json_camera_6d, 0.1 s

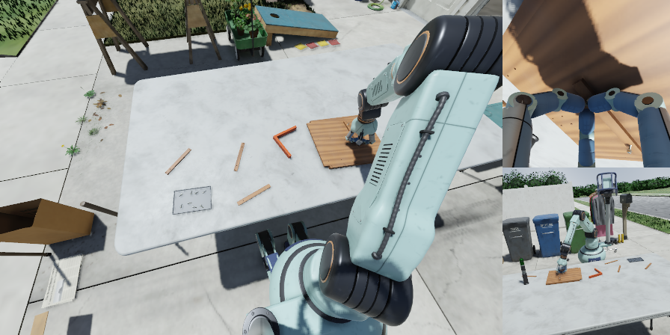R 498 -127 771, 36 42 83, -52 -65 55, 6, tips 0 -11 132, 9 6 132, -9 6 132. Base. Head -14 62. Camera 650, 0 -47 -88
{"arm": {"position": [0.498, -0.127, 0.771], "rotation": [-0.773, 0.634, 0.012, -0.525, -0.649, 0.551], "gripper": 0.006, "thumb": [0.000, -0.011, 0.132], "index": [0.009, 0.006, 0.132], "middle": [-0.009, 0.006, 0.132]}, "base": [0.000, 0.000, 0.000], "head": [-0.245, 1.081]}

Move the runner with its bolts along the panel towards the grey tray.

{"arm": {"position": [0.498, -0.127, 0.771], "rotation": [-0.773, 0.634, 0.012, -0.524, -0.649, 0.551], "gripper": 0.011, "thumb": [0.000, -0.014, 0.133], "index": [0.011, 0.007, 0.133], "middle": [-0.011, 0.007, 0.132]}, "base": [0.000, 0.000, 0.000], "head": [-0.247, 1.079]}
